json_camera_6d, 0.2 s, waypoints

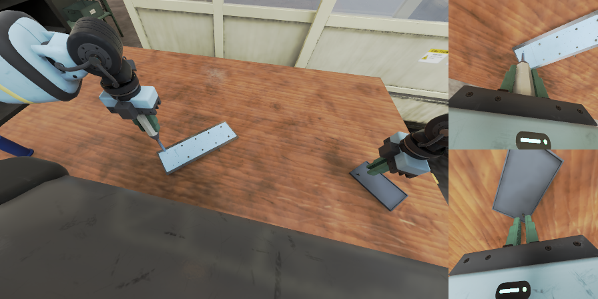R 477 63 479, 0 53 85, -36 79 -49, 11. L -218 -66 436, 0 53 85, 100 5 -3, 30. Base. Camera 1259, 0 -53 -85
{"right": {"position": [0.477, 0.063, 0.479], "rotation": [0.931, 0.312, -0.189, -0.364, 0.790, -0.494], "gripper": 0.011}, "left": {"position": [-0.218, -0.066, 0.436], "rotation": [0.058, -0.848, 0.526, 0.998, 0.049, -0.033], "gripper": 0.030}, "base": [0.000, 0.000, 0.000]}

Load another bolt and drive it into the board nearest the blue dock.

{"right": {"position": [0.477, 0.076, 0.501], "rotation": [0.931, 0.312, -0.188, -0.364, 0.790, -0.493], "gripper": 0.011}, "left": {"position": [-0.217, -0.066, 0.435], "rotation": [0.058, -0.849, 0.526, 0.998, 0.049, -0.031], "gripper": 0.014}, "base": [0.000, 0.000, 0.000]}
